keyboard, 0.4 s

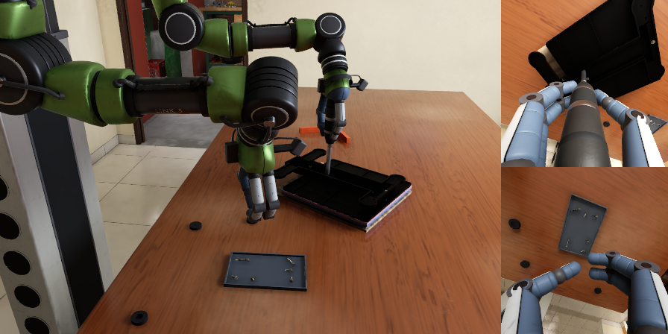R 2 372 609, 0 100 0, 32 0 -95, 9, tips 0 -14 130, 12 13 131, -12 13 131. L 191 361 965, -3 100 -1, 23 0 -97, 20, tips 0 19 145, 12 -19 145, -12 -16 145. Base. Camera 511, -1 42 91, 100 2 0

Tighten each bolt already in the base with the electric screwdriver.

L> a1 f1 x15
